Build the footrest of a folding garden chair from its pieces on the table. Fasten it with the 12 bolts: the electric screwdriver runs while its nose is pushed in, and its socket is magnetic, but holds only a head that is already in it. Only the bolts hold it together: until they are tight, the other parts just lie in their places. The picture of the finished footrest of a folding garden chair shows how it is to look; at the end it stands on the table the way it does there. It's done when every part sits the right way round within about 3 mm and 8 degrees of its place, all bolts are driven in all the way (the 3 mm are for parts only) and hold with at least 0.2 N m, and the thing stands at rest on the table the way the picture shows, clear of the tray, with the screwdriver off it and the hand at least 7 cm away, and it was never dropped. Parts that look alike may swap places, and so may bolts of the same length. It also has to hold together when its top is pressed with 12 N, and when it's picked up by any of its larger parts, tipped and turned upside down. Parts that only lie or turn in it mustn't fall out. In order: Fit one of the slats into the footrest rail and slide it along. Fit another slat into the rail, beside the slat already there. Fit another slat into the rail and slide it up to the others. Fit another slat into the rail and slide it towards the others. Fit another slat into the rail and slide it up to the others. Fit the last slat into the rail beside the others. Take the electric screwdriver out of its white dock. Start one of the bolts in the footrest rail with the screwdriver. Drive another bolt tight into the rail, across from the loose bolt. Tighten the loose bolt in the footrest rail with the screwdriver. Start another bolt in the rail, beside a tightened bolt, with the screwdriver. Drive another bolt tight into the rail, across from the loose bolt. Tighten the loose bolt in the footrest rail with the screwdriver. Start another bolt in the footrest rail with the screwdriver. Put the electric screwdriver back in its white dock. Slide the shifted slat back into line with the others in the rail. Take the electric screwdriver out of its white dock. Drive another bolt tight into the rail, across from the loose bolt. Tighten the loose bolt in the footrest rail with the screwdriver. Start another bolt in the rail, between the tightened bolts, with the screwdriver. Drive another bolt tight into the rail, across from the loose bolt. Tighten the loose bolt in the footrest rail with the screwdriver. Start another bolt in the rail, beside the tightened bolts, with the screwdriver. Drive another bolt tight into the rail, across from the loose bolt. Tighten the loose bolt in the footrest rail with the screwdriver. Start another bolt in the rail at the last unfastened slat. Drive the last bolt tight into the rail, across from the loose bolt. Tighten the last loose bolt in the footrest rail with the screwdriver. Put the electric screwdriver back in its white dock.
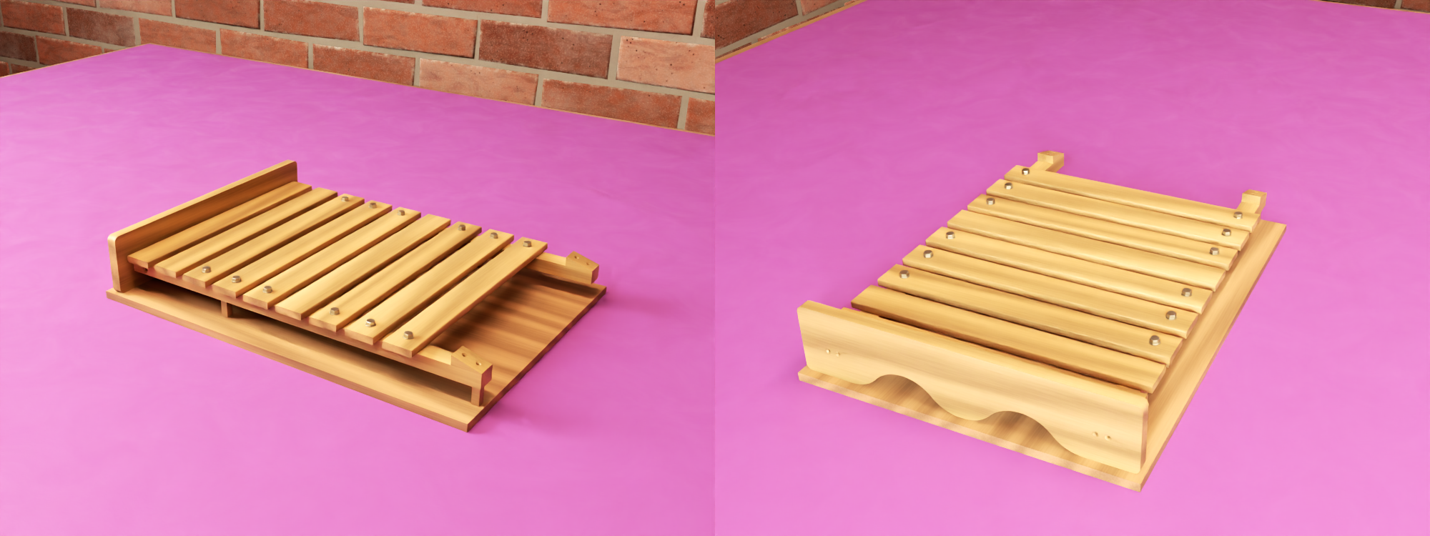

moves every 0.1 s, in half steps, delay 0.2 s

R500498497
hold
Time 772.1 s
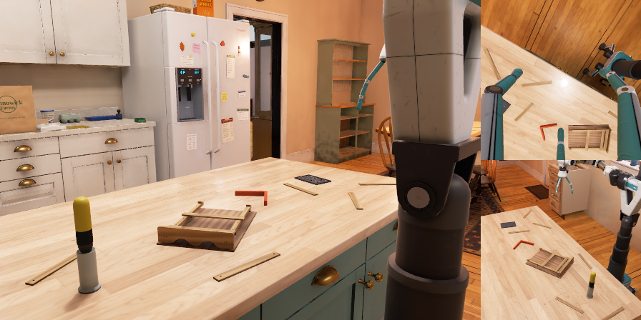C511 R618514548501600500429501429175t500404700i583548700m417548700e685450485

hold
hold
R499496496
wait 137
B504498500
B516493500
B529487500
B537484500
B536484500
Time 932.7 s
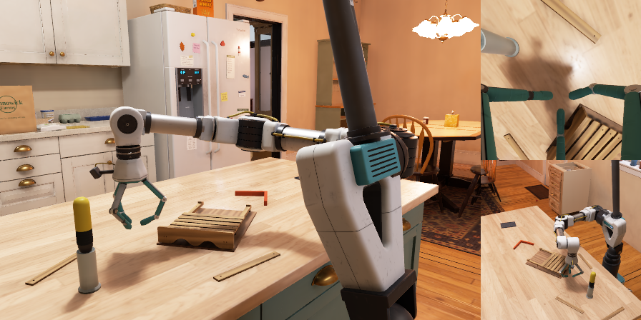C511 R429590481499600499524501597032t500477667i519511667m480511668e508529517

R493500492
hold
hold
hold
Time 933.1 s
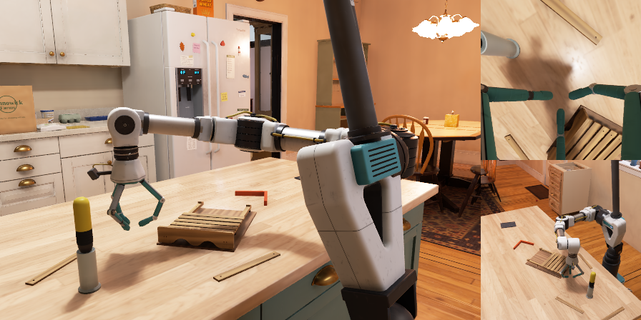C511 R427591478500600500523500597032t500477667i519511667m480511668e507529516

hold
hold
hold
hold
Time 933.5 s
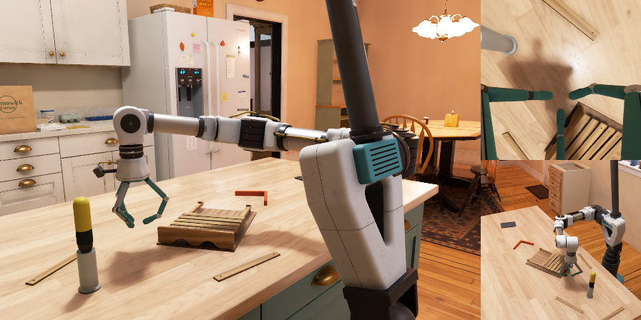C511 R430590481499600499524501597032t500477667i519511667m480511668e509529518

hold
hold
hold
hold
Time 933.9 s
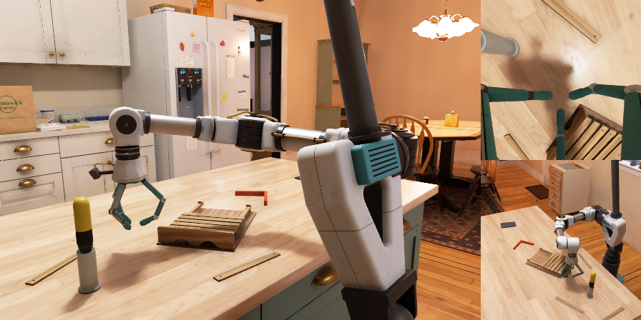C511 R427590479500600500524500597032t500477667i519511667m480511668e508529517

hold
hold
hold
hold
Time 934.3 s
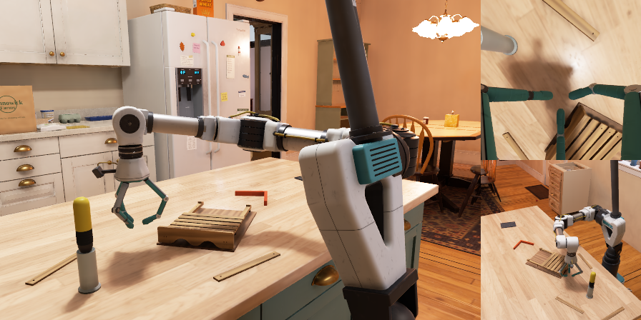C511 R429590481500600499524501597032t500477667i519511667m480511668e509529518

hold
hold
hold
hold
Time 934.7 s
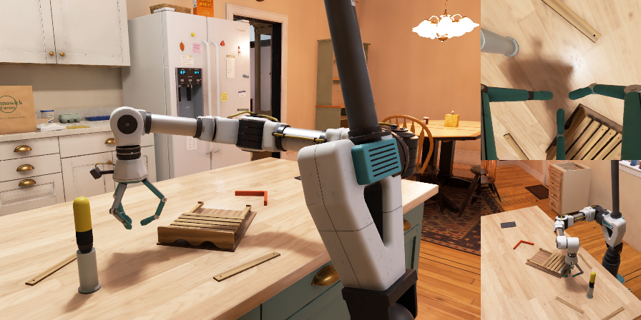C511 R428590479500600500524500597032t500477667i519511667m480511668e508529517

hold
hold
hold
hold
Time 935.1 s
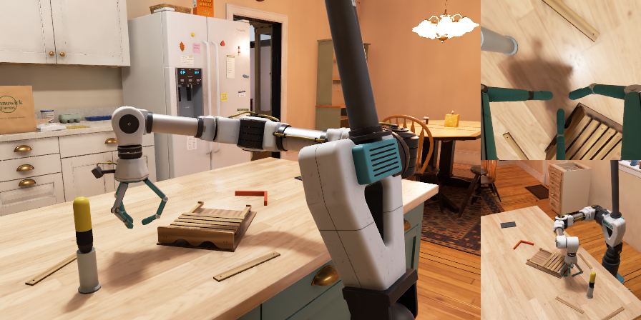C511 R429590480500600499524501597032t500477667i519511667m480511668e509529518

hold
hold
hold
hold
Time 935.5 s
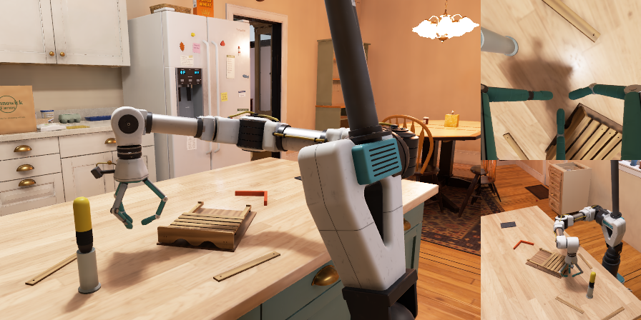C511 R428590480500600499524501597032t500477667i519511667m480511668e508529517

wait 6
R513500494500496500500
R536502490500490500500i501500500m499501500
R565504483500480500500t500499500
R592506481500468500500
